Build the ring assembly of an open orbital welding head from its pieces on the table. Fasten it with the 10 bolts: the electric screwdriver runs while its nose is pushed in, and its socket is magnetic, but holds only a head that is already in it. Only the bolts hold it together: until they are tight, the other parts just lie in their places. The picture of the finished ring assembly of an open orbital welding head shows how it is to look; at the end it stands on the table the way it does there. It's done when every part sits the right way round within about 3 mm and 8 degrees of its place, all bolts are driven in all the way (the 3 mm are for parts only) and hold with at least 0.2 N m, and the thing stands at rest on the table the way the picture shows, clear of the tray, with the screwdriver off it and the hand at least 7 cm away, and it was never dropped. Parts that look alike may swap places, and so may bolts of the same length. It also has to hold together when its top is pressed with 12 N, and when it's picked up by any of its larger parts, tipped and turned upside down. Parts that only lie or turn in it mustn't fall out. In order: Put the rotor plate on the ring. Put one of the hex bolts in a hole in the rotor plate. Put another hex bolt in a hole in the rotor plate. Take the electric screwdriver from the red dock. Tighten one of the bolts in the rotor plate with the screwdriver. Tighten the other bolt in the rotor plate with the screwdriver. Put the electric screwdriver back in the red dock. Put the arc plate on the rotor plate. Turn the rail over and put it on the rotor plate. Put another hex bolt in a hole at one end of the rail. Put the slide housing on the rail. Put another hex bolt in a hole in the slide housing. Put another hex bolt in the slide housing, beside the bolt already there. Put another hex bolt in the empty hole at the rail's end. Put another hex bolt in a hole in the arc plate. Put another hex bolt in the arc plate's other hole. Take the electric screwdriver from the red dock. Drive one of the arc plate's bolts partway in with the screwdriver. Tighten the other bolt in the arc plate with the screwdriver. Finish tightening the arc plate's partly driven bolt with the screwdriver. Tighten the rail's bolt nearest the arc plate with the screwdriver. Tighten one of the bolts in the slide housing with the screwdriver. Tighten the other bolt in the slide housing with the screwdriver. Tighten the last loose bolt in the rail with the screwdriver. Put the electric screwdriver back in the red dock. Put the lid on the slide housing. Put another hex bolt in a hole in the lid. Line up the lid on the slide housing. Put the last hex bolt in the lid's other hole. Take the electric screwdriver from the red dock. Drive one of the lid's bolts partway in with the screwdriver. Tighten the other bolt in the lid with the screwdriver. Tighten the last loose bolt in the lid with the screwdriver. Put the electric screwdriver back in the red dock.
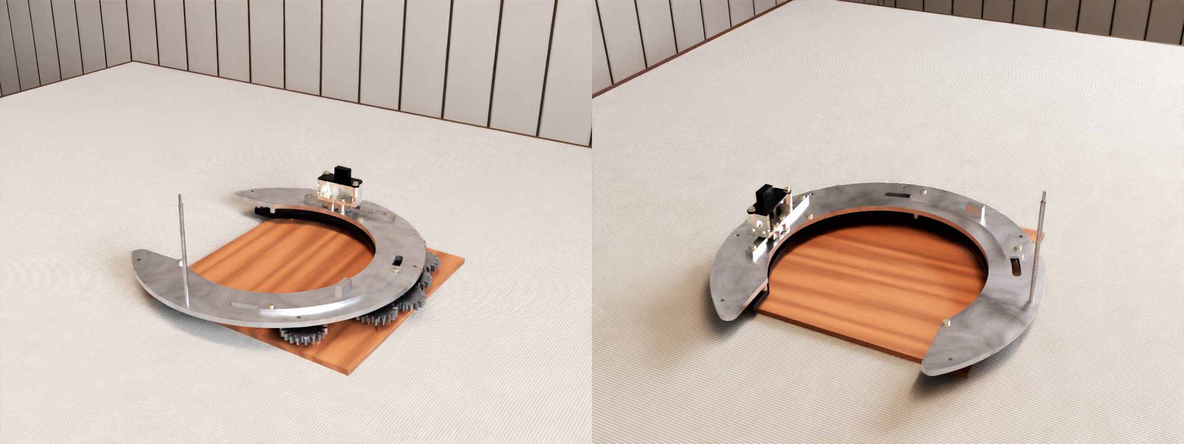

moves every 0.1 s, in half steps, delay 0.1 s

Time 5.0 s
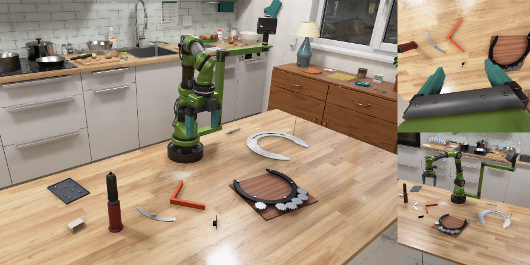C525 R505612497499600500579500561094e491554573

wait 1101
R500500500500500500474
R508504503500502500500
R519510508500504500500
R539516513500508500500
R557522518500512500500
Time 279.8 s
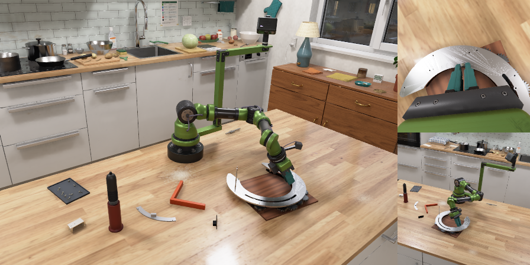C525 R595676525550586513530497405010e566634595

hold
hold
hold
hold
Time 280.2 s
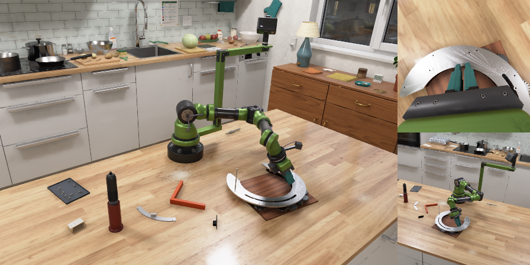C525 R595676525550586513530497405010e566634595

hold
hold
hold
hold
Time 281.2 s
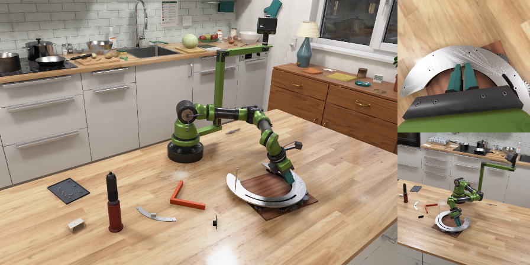C525 R595676525550586513530497405010e566634595

hold
hold
hold
hold
hold
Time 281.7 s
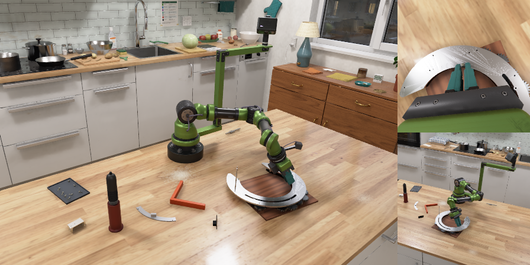C525 R595676525550586513530497405010e566634595

hold
hold
hold
hold
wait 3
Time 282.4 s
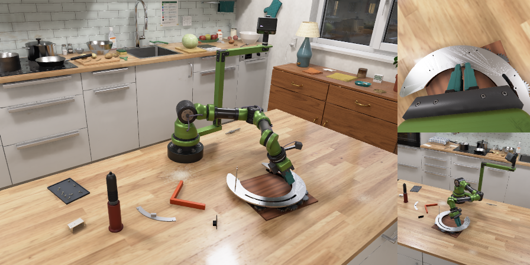C525 R595676525550586513530497405010e566634595

hold
hold
hold
hold
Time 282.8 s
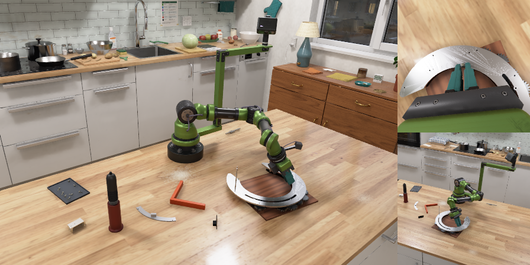C525 R595676525550586513530497405010e566634595

hold
hold
hold
hold
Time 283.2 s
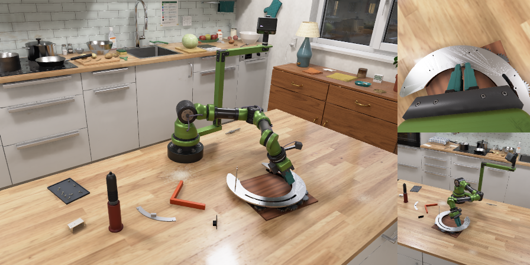C525 R595676525550586513530497405010e566634595

hold
hold
hold
hold
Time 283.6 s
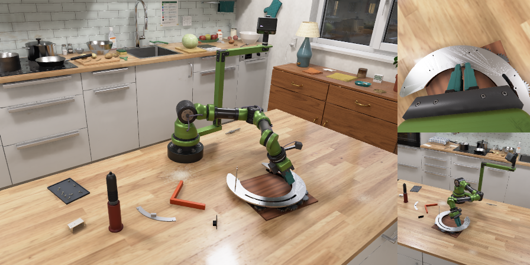C525 R595676525550586513530497405010e566634595

hold
hold
hold
hold
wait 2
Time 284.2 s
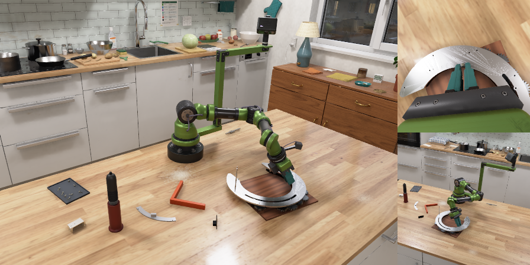C525 R595676525550586513530497405010e566634595

hold
hold
hold
hold
hold
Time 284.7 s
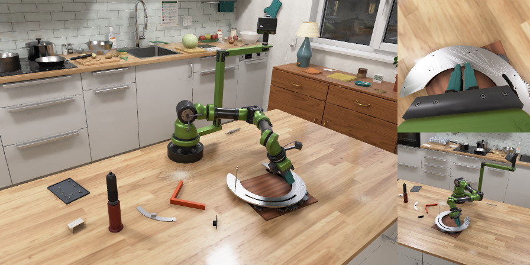C525 R595676525550586513530497405010e566634595

hold
hold
hold
hold
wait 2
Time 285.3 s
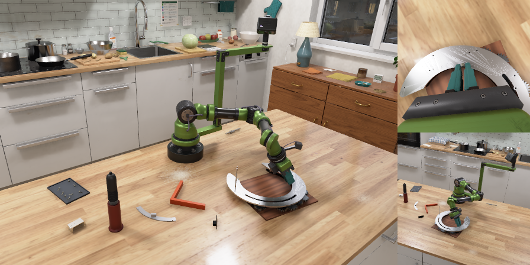C525 R595676525550586513530497405010e566634595

hold
hold
hold
hold
hold
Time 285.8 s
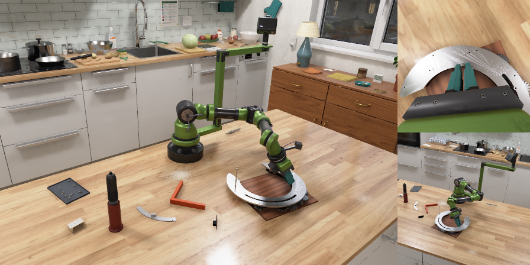C525 R595676525550586513530497405010e566634595

hold
hold
hold
hold
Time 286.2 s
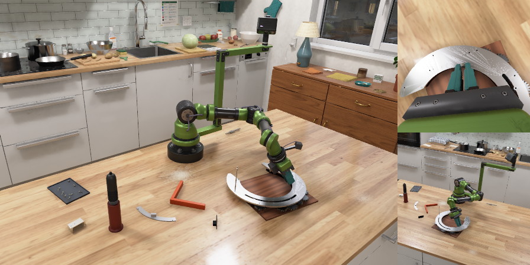C525 R595676525550586513530497405010e566634595

hold
hold
hold
hold
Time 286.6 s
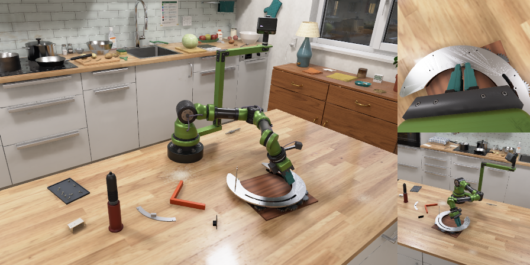C525 R595676525550586513530497405010e566634595

hold
hold
hold
hold
hold
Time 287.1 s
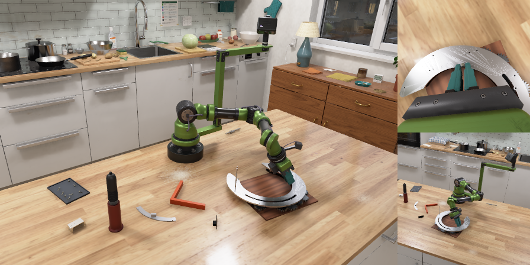C525 R595676525550586513530497405010e566634595

hold
hold
hold
hold
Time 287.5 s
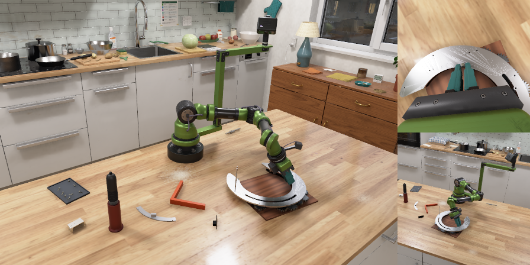C525 R595676525550586513530497405010e566634595

hold
hold
hold
hold
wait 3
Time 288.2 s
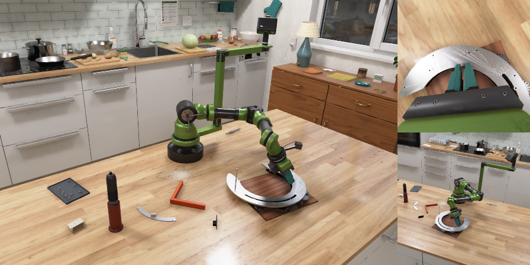C525 R595676525550586513530497405010e566634595

hold
hold
hold
hold
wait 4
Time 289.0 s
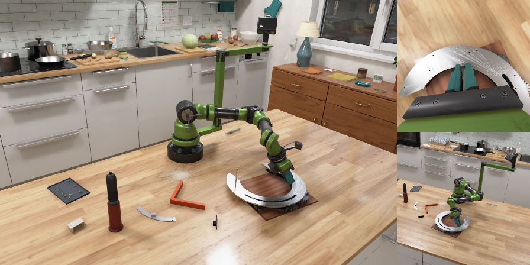C525 R595676525550586513530497405010e566634595

hold
hold
hold
hold
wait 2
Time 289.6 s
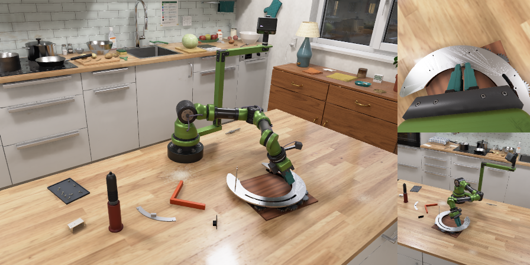C525 R595676525550586513530497405010e566634595

hold
hold
hold
hold
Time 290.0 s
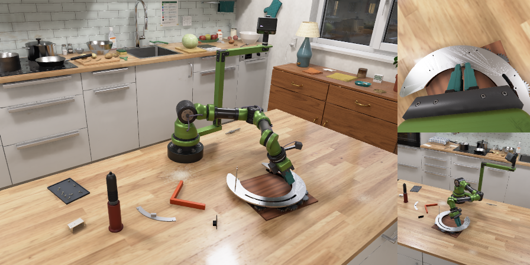C525 R595676525550586513530497405010e566634595

hold
hold
hold
hold
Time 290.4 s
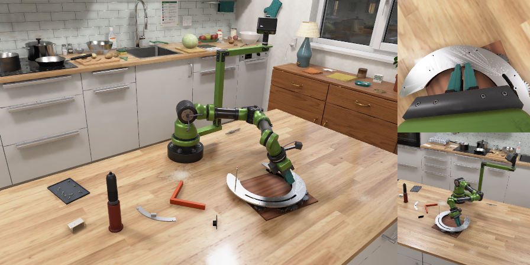C525 R595676525550586513530497405010e566634595

hold
hold
hold
hold
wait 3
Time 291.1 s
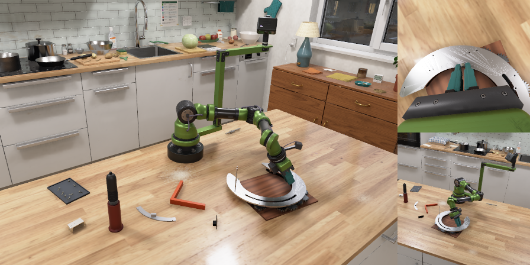C525 R595676525550586513530497405010e566634595

hold
hold
hold
hold
hold
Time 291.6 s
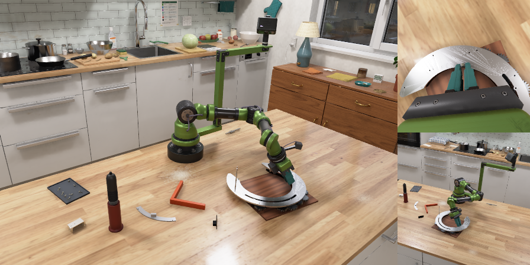C525 R595676525550586513530497405010e566634595

hold
hold
hold
hold
hold
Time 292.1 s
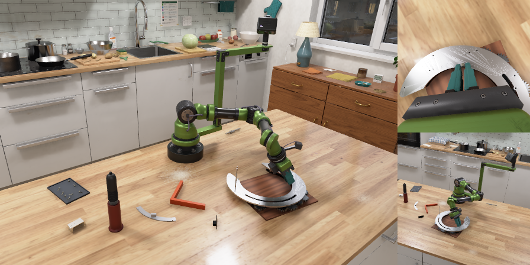C525 R595676525550586513530497405010e566634595

hold
hold
hold
hold
hold
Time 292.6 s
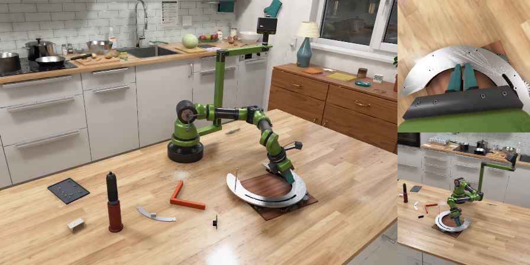C525 R595676525550586513530497405010e566634595

hold
hold
hold
hold
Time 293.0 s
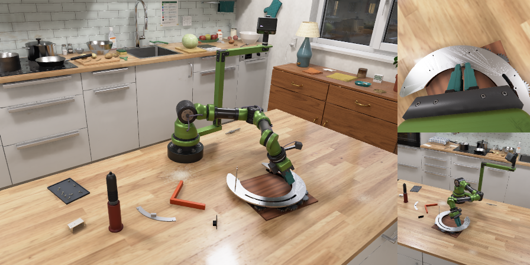C525 R595676525550586513530497405010e566634595

hold
hold
hold
hold
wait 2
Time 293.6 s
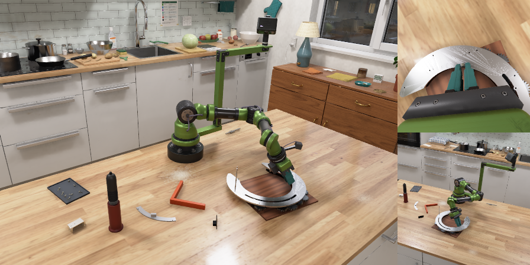C525 R595676525550586513530497405010e566634595

hold
hold
hold
hold
hold
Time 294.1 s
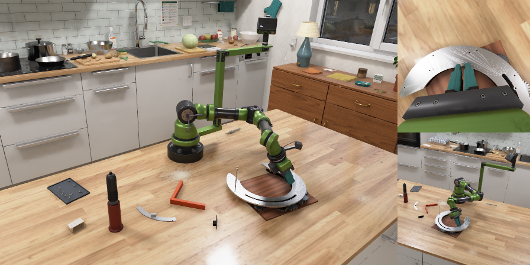C525 R595676525550586513530497405010e566634595

hold
hold
hold
hold
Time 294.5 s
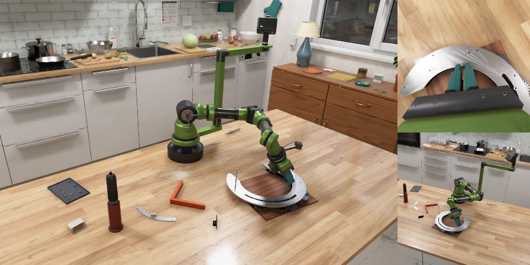C525 R595676525550586513530497405010e566634595

hold
hold
hold
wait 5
R496492498
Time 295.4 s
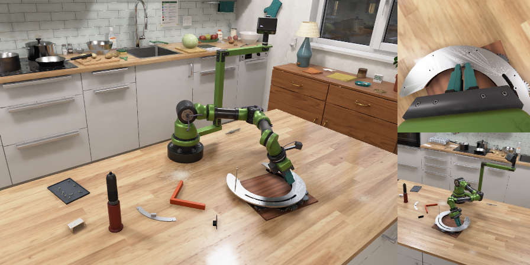C525 R595676525550586513530497405010e566634595

R490480497
R475466490500494502500
R457456483498486506540
R440452475497480508540
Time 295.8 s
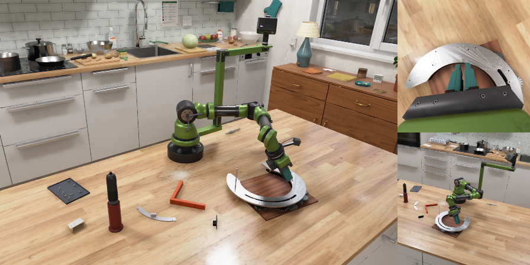C525 R591670523548586514533497406010e566629593

R428452472497476510540
R422456468495472510540e482420450
R422460466495472510538
R423464464495472510500
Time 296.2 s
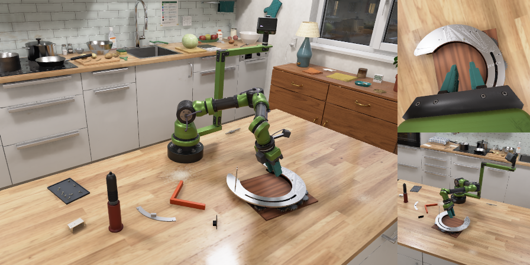C525 R575660517539590520550497414036e563610584

R421468464495470510500
R418472466493470510500
R418476466491468509500e471460460
R418480466491468509500
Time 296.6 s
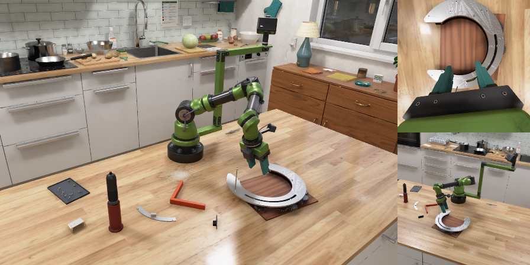C525 R557653509528593524569498428052e556595573

R416484465491468509500
R414486465491468507500
R413488463489468507500e471478466
R414488465489468507500
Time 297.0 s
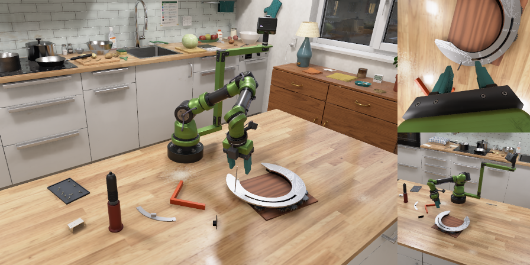C525 R538650502516596523585498447052e548588564

R414488467489470507500
R414486467490470505500e470482472
R414486467490470505500
R414484467490470505500
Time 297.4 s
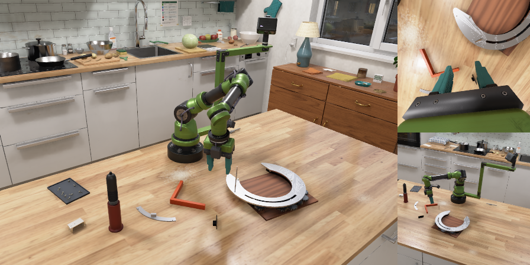C525 R519647494507598518595499469052e541583557

R414480465490470503500
R412478465490472501500e460484471
R412480467490472501500
R414480465488472501500
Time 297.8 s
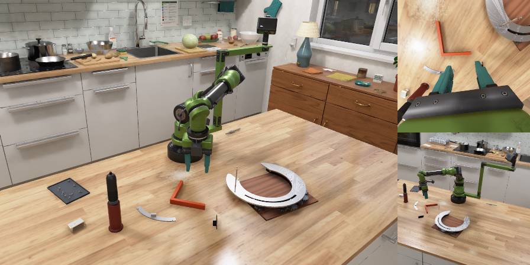C525 R499643487502599512600499491052e532579551

R419478464488474501500
R419476464490474501500e452490472
R417478463490472501500
R416478465488472499500
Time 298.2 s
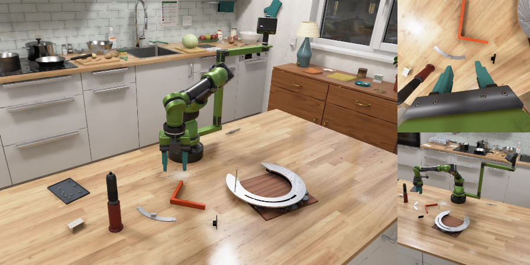C525 R481638479500600504599500513052e521576545

R414474467488472497500e440494473
R414474467490472497500
R414476467490472497500
R414476465488472497500
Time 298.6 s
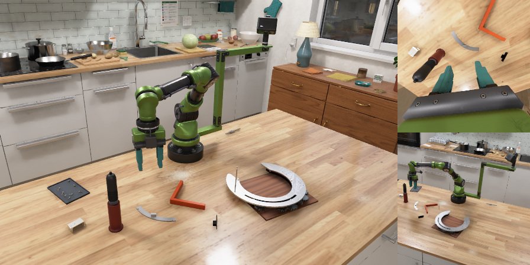C525 R462632472502600497594499534052e507575538

R414474465488472497500
R416480465490472495500
R418488466490472495500e414534467
R438512471490478495500
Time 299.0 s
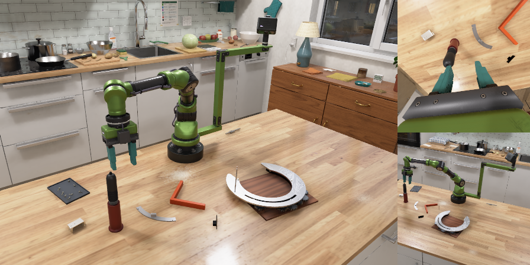C525 R443627464507599491584500554052e489578532

R465540481494488498500
R487550489498494500500
R498546494498498500500
R500536496
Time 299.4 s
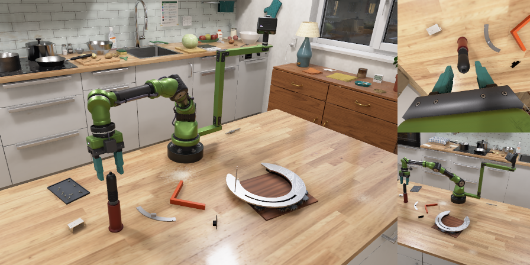C525 R436635461509599488579500562052e480584527

R500526498
R502514498
R502504500
hold
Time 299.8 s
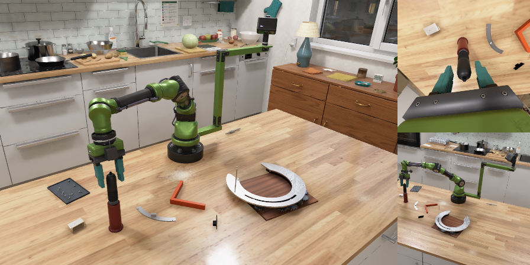C525 R436640460510599487579500561052e481585527

hold
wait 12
R500504498
R500510498
R502516498
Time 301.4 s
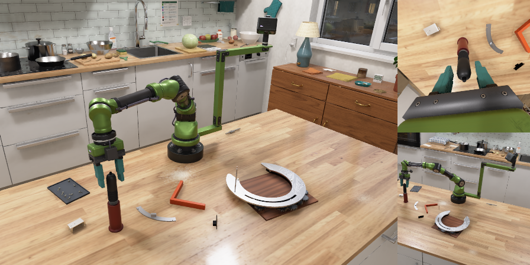C525 R436641460509599487579500561052e481585527

R502522498
R502520498
R502516498
R500512500
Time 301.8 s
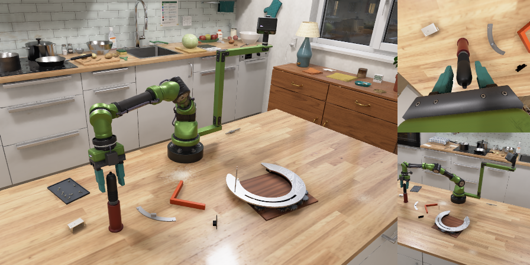C525 R436644460509599487579500561052e482585526

R500508500
hold
hold
R500500500500500500460
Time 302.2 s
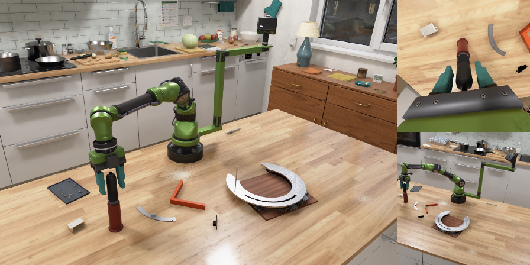C525 R436646460509599487579500561052e482586526

R500500500500500500460
R500500500500500500460
R500500500500500500460
R500500500500500500468
hold
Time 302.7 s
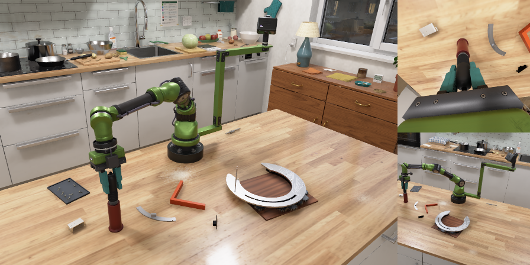C525 R436646460509599488579500561031e482586526

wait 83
R500496500
R500488500
R500476500
R500466500e500498502
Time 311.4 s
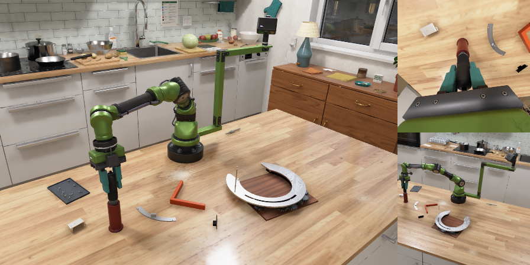C525 R436645460509599487579500561031e482586526

R500456500
R502448500
R500438502
R502430500
